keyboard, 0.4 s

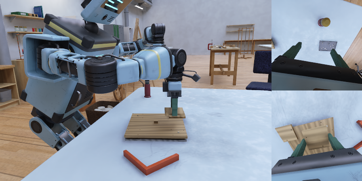R 144 282 786, 0 100 0, -12 0 -99, 74. L 141 151 1308, 1 100 0, 31 -1 95, 100. Base. Camera 385, -1 24 97, 100 4 0

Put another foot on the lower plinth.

R> x10 B 6 -40 0.0
